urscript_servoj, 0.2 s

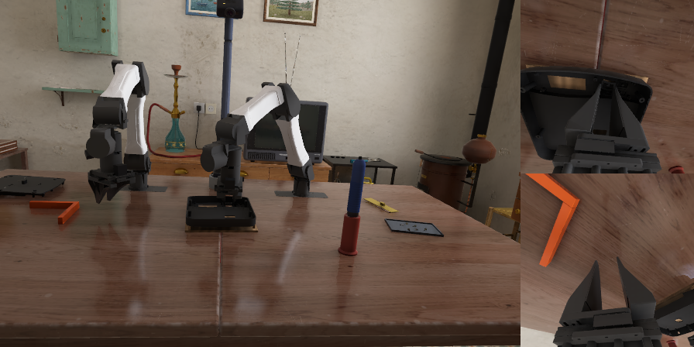R joints -1 8 113 59 89 -52, 327 -339 46, 0 1 -100, -78 63 1, 31. L joints 45 31 88 67 84 44, 269 22 29, -14 0 -99, 2 100 0, 21. Camera 1360 -9 386, -97 11 -23, 10 99 7
servoj([-0.0236, 0.1353, 1.9795, 1.0316, 1.5567, -0.9153]) # right
rq_move(149) # right
servoj([0.7911, 0.5435, 1.5311, 1.1649, 1.4720, 0.7646]) # left
rq_move(184) # left

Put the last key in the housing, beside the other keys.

servoj([0.7850, 0.5457, 1.5353, 1.1612, 1.4668, 0.7617]) # left
rq_move(187) # left
